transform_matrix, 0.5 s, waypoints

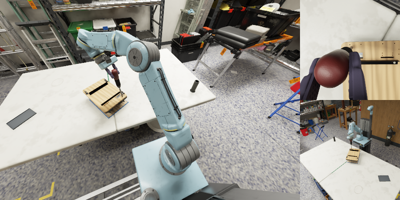R 526 202 297, -41 -31 -86, -63 78 1, 34. Base. Camera 11 159 663, 59 -21 -78, -34 -94 0
matrix: -0.666 -0.626 -0.406 0.526 -0.541 0.780 -0.314 0.202 0.513 0.010 -0.858 0.297; gripper: 0.034
base: 0.000 0.000 0.000

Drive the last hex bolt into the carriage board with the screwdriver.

matrix: -0.666 -0.626 -0.405 0.526 -0.541 0.779 -0.315 0.202 0.513 0.010 -0.858 0.297; gripper: 0.026
